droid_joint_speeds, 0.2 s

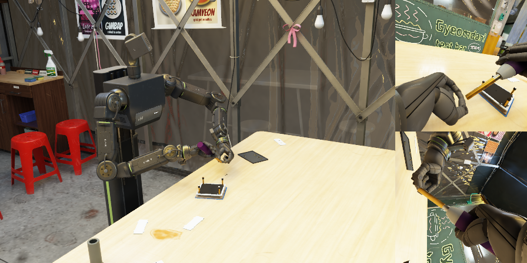R joints 8 22 -34 115 -13 -16 -6, 534 -33 144, 92 10 -39, 19 74 65, 0, tips 13 39 102, 18 43 103, 4 38 101, -10 41 103, -23 39 90. L joints 52 53 -84 109 19 -17 111, 499 68 64, 1 -80 -60, -100 -1 0, 0, tips 15 -35 90, 16 -43 91, 6 -38 54, -8 -35 48, -18 -34 44. Torso joints 682. Base. Camera 1485 -1502 837, -55 77 -31, 82 57 -5

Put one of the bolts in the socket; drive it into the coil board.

[0.00, 0.00, 0.00, 0.00, 0.00, 0.00, 0.00, 1.00, 0.000, 0.000, 0.000, 0.000, 0.000, 0.000, 0.000, 0.000, 0.000, 0.000, 0.000, 0.000, 0.000, 0.000, 0.000, 0.00, 0.00, 0.00, 0.00, 0.00, 0.00, 0.00, 1.00, 0.000, 0.000, 0.000, 0.000, 0.000, 0.000, 0.000, 0.000, 0.000, 0.000, 0.000, 0.000, 0.000, 0.000, 0.000, 0.000, 0.000, 0.000, 0.00]
